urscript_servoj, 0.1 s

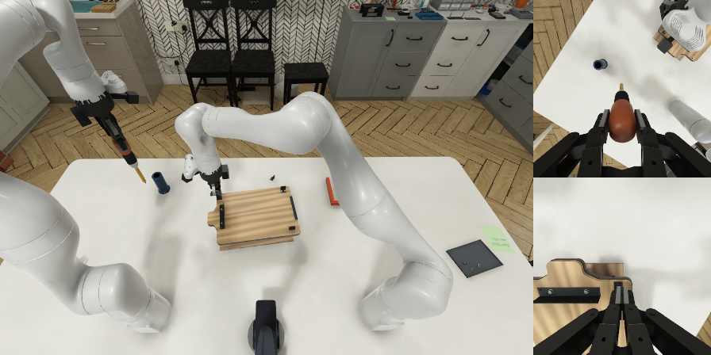R joints 51 53 -7 58 8 70 39, 427 169 880, 0 -3 -100, 99 13 0, 1. L joints -8 8 4 86 0 86 60, 423 404 1130, -1 0 -100, -74 -67 1, 34. Camera -84 -1 1581, 63 -1 -77, -1 -100 0
servoj([0.8913, 0.9223, -0.1284, 1.0207, 0.1315, 1.2288, 0.6819]) # right
rq_move(253) # right
servoj([-0.1427, 0.1411, 0.0709, 1.5076, -0.0081, 1.5048, 1.0507]) # left
rq_move(153) # left

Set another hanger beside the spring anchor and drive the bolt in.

servoj([0.8917, 0.9233, -0.1280, 1.0216, 0.1319, 1.2270, 0.6814]) # right
rq_move(208) # right
servoj([-0.1416, 0.1413, 0.0705, 1.5045, -0.0064, 1.5081, 1.0493]) # left
rq_move(254) # left
